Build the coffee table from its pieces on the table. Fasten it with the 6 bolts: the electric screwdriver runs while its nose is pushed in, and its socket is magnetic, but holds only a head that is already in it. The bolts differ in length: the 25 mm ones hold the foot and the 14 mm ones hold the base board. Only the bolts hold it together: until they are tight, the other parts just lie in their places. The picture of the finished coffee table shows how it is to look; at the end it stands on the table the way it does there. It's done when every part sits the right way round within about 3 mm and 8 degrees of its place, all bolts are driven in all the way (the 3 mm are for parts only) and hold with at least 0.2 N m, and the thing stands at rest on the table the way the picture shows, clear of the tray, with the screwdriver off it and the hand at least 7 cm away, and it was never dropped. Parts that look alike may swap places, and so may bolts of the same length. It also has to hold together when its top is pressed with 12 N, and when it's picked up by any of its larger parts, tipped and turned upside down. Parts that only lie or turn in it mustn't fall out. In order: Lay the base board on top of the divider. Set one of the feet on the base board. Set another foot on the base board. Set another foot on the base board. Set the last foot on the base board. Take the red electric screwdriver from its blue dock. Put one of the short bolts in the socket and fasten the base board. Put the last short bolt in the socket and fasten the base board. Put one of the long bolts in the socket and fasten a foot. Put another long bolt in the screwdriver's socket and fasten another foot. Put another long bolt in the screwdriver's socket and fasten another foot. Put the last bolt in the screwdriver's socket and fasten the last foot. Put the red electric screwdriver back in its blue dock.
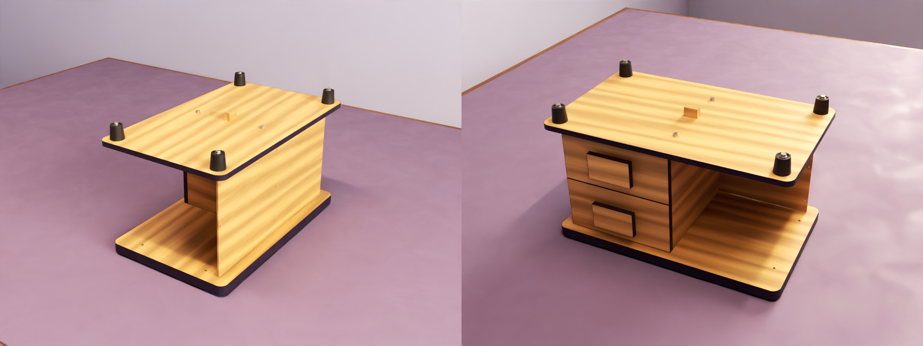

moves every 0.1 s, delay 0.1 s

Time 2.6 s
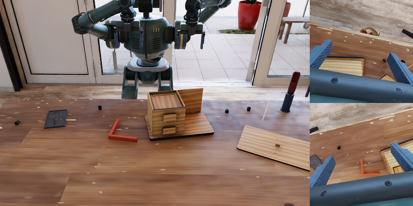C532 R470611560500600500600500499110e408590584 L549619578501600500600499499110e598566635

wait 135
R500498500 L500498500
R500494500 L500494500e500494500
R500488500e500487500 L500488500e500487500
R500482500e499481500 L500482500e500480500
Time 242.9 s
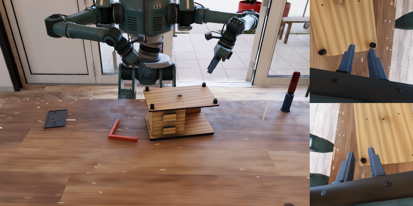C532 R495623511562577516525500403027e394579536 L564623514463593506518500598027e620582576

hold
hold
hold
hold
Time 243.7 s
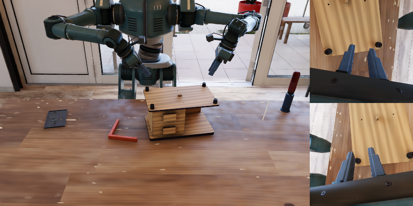C532 R496623508562577516525500403027e394579532 L564623510463593507518500598027e621582572

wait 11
R494500500500501501500 L506500501
R487500500499501503500 L513500503500499499500
R474500501499502505500 L526499507499499497500
R462500503498504507500 L538499511499499496500
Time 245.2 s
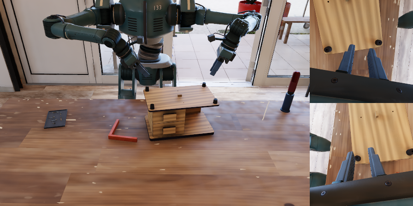C532 R493623508561578515524500403027e392579533 L567623511463593506517500599027e621582574

R453501503498505509500 L546499512499498495500
R451502503498505510540 L549500510499497495532
R450504501499505510540 L551499509499497495500
R449506501499504510540e476493525 L552498510500498494500
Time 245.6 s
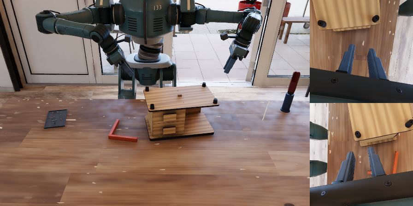C532 R475624509552585509518499402029e381576541 L585623516469595504514501599029e624580585

R450509501499504510540 L551498510500498494500
R451511501499504510540 L551500509499498494500
R451513501499505510539 L551502509499498495500
R450514502499505510500 L552503510500498495500
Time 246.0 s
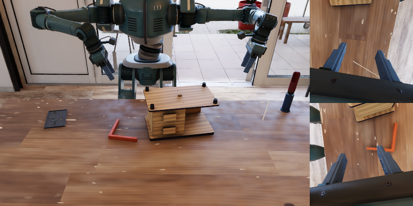C532 R453627509540592504512499401065e372574552 L607622520477597502511501599059e625579593

R451515503500505510500 L551503511500497494500
R453516502500505510500 L550503511500497494500
R455517502500504509500e489501520 L551502511499498494500
R455518502500504509500 L552502510499498494500e500501502
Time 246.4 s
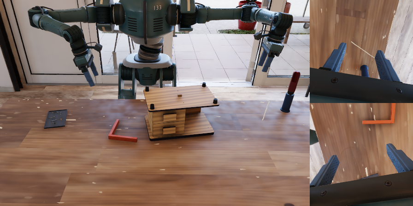C532 R433633510526596501504500400095e365576562 L629623525484599501507500600059e625578597

R455521502500505509500e492503518 L551504510500498494500
R455524501500505509500 L549507511500498495500e500506497
R455523501500504509500e494502514 L549506510500498494500
R456526503501504509500 L549508510500497494500e500505491
